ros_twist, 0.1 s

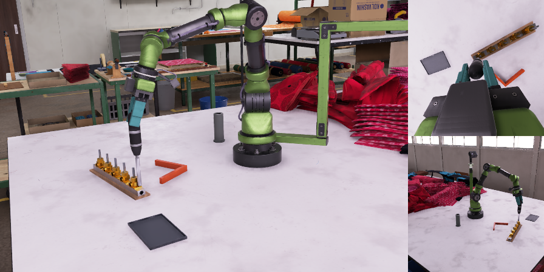R 382 -254 228, 21 -25 -95, -76 -66 0, 33. Camera 1451 399 540, -89 -36 -29, -37 93 -4

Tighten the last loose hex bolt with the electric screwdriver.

twist: {linear: {x: 0.000, y: 0.000, z: 0.000}, angular: {x: 0.00, y: 0.00, z: 0.00}}
gripper: {position: 0.000}
